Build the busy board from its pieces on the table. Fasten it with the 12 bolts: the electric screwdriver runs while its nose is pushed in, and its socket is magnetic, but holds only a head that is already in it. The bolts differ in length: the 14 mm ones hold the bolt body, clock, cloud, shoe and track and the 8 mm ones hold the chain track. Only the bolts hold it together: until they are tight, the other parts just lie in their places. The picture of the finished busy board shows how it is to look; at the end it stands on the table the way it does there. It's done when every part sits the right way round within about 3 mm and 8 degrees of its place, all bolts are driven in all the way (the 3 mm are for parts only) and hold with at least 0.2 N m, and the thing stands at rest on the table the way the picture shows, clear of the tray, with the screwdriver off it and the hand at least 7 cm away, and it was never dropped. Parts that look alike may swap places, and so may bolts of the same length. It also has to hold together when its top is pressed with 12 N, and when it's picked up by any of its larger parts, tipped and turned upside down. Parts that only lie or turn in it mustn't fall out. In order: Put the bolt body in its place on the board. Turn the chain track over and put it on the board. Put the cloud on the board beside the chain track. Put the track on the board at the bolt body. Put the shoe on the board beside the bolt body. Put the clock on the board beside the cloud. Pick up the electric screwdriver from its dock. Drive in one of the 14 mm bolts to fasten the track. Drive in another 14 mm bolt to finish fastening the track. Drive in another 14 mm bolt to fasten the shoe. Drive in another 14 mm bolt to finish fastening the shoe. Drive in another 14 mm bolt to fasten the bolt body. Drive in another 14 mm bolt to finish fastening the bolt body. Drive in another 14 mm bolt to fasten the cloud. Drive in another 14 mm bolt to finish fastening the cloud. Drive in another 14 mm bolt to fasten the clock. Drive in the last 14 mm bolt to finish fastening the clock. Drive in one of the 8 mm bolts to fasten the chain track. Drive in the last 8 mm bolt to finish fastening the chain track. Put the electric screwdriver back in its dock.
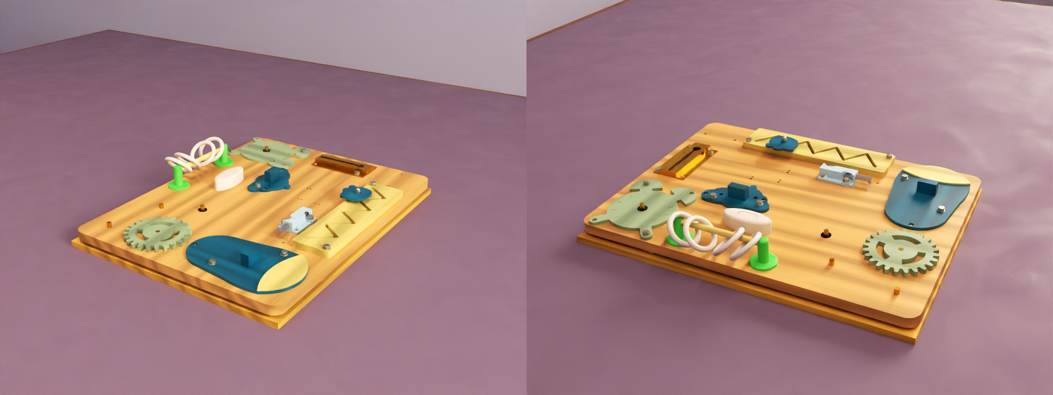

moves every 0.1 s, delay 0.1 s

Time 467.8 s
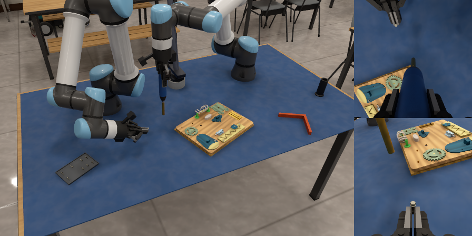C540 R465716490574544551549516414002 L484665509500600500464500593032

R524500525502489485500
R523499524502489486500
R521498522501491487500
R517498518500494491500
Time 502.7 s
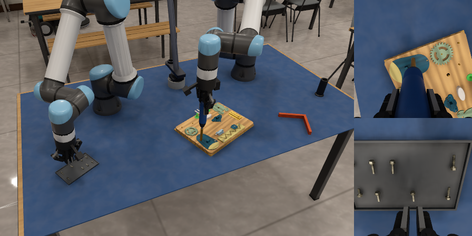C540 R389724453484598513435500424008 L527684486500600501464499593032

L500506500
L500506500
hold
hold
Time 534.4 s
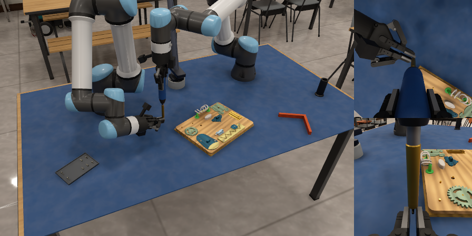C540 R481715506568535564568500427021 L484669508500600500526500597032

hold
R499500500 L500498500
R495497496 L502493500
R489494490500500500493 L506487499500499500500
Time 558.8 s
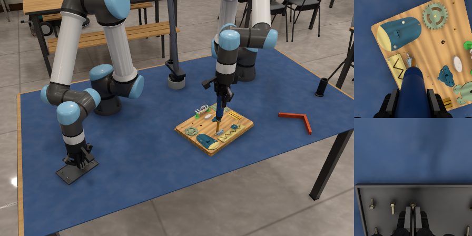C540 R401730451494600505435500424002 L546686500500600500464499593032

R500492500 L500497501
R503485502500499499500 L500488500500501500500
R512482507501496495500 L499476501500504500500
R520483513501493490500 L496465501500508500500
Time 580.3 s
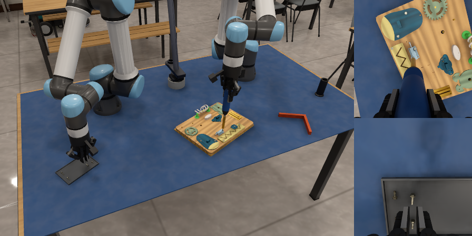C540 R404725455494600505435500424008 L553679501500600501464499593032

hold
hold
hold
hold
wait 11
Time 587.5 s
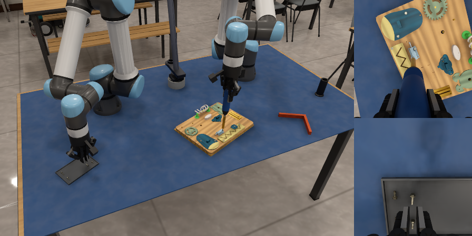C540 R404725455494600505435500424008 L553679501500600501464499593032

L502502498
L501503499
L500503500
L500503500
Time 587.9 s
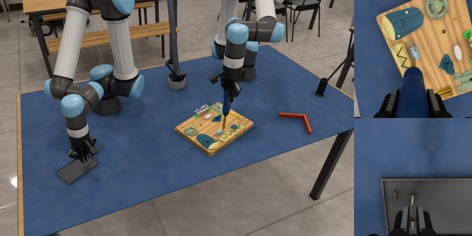C540 R404725455494600505435500424008 L553680501500600501464499593032

L500503500
L500503500
L500503500
L500503500
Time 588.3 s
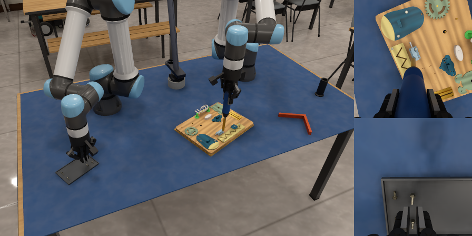C540 R404725455494600505435500424008 L553682501500600501464499593032

L500503500
L500503500
L500503500
L500504500
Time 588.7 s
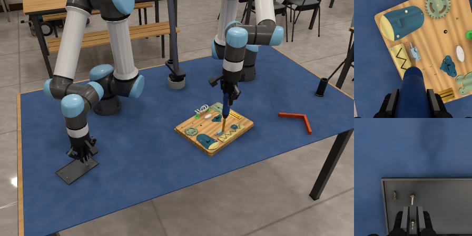C540 R404725455494600505435500424008 L553683501500600501464499593032

L500505500
L500505500
L500505500
hold
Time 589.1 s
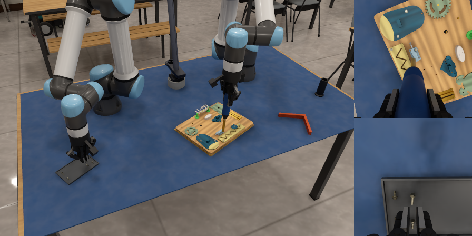C540 R404725455494600505435500424008 L553684501500600501464499593032

hold
hold
hold
hold
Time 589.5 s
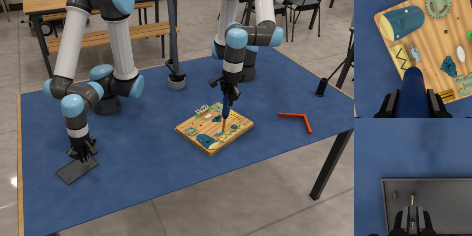C540 R404725455494600505435500424008 L553684501500600501464499593032

L500505500
hold
hold
R500503500
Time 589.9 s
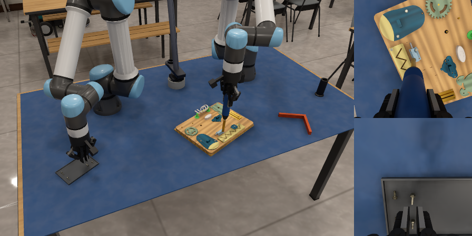C540 R404725455494600505435500424008 L553685501500600501464499593032

R500506500
R500508500 L500505500
R500507500
R500505500
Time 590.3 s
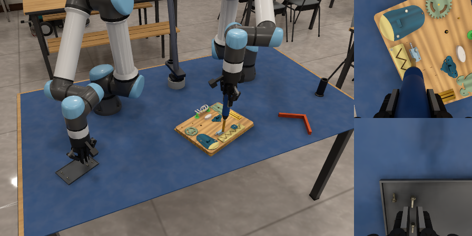C540 R404727455494600505435500424008 L553685501500600501464499593032

R500504500
R500503500 L500505501
R500502501
hold
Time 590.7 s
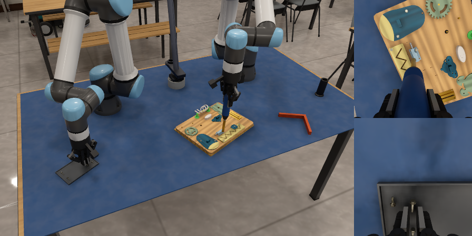C540 R404729455494600505435500424008 L553685501500600501464499593032

hold
R500500500500500500503 L500505500
R500500500500500500503
R500500500500500500496
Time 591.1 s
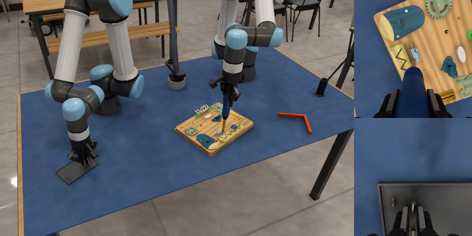C540 R404729456494600505435500424012 L553685501500600501464499593032

hold
hold
L500505501
hold
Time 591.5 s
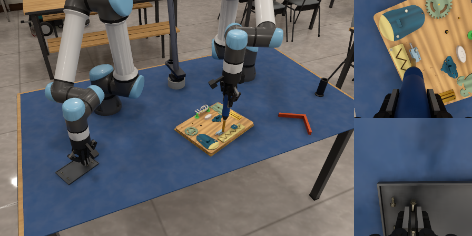C540 R404729456494600505435500424005 L553685501500600501464499593032

R500501500
R500502500 L500505500
hold
hold
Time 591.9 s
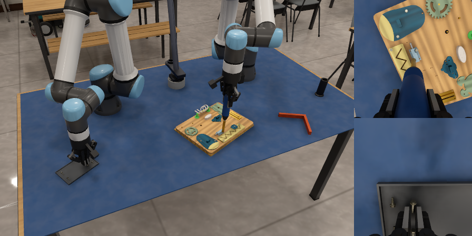C540 R404730456494600505435500424005 L553686501500600501464499593032

L500505500
hold
L500505501
hold
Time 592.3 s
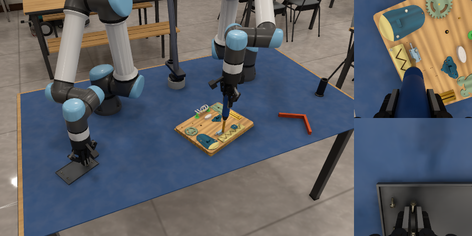C540 R404730456494600505435500424005 L553686500500600501464499593032

hold
R500500500500500500495
hold
L500505500
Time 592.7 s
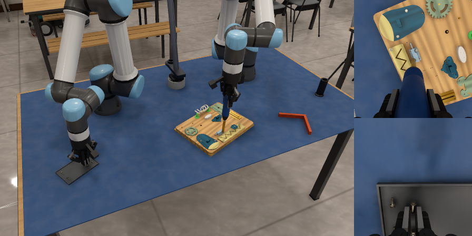C540 R404730456494600505435500424004 L553686501500600501464499593032

hold
hold
hold
hold
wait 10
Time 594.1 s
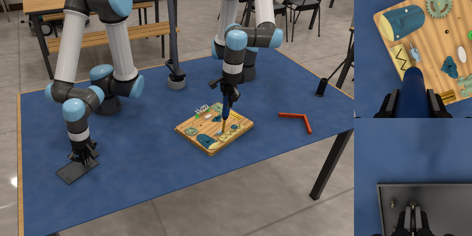C540 R404730456494600505435500424002 L553686501500600501464499593032

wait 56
R500495501 L500500500
R501488501 L500492499
R507483504500497496500 L498480499500502500500
R516481510501493492500 L495466501499506500500
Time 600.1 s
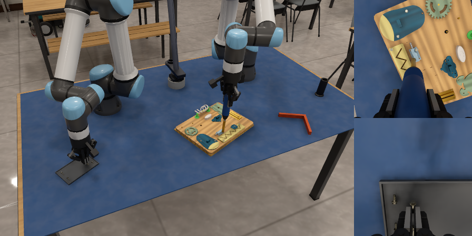C540 R404727456494600504435500424002 L553684500500600501464499593032

R522483514501491488500 L490465501500511500500
R525488515501490486500 L484473502500515500500
R526493514501489485500 L479482502501518500500
R527495513501489484500 L476484502500519500500
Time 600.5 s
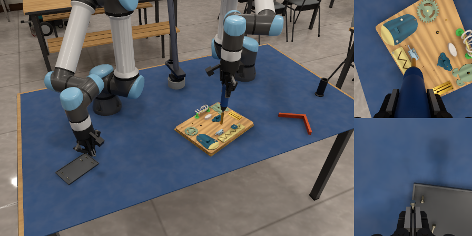C540 R415720462511599505448511415002 L547671501500600500482500598032

R528496513501489484500 L475489503500519500500
R527496513501488484500 L476492502500518501500
R527497513501488485500 L476493503500518501500
R527497513501489484500 L475493502500519500500
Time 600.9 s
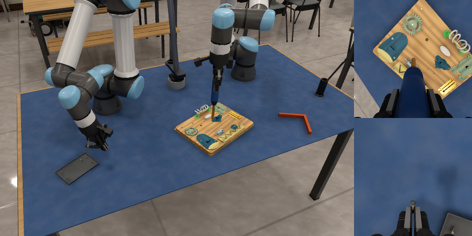C540 R425719467530595509465520409002 L538666502500600500508500600032

R527497513501489484500 L474493501500519500500
R526498512501489485500 L474495502500518500500
R526499513501489485500 L475494502500518501500
R525498515501488484500 L474495502500518501500
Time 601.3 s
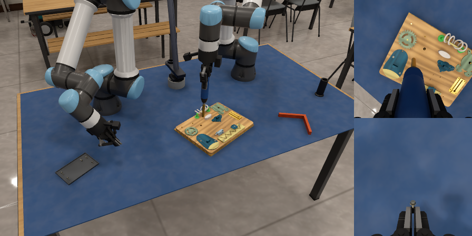C540 R437718472547587516486526404002 L527664503500600500535500594032

R525498516501488484500 L473495502500519500500
R525499515501489484500 L473494502500519500500
R525499515501489485500 L474495502500518500500
R524498516501488485500 L474496502500518501500
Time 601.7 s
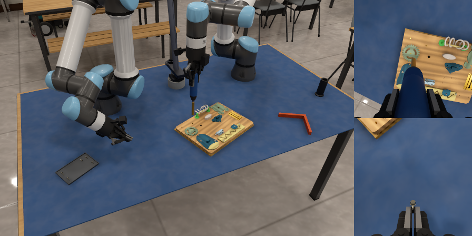C540 R448717479562574526509527404002 L515662505500600500561500580032

R523499516501488484500 L473497502500518500500
R524500516502488484500 L474497502500519500500
R523500517502489484500 L473497503500519500500
R523499519501489485500 L474498504500519501500
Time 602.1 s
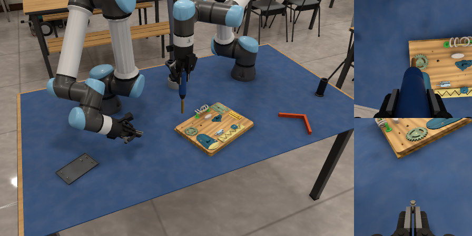C540 R459716485571559539531523408002 L504661506501600500580499560032

R522499520501489485500 L475500504500518501500
R521499521501488485500 L474500503500518500500
R520499521501489484500 L475502502500517500500
R519499520501489484500 L475504502500515500500
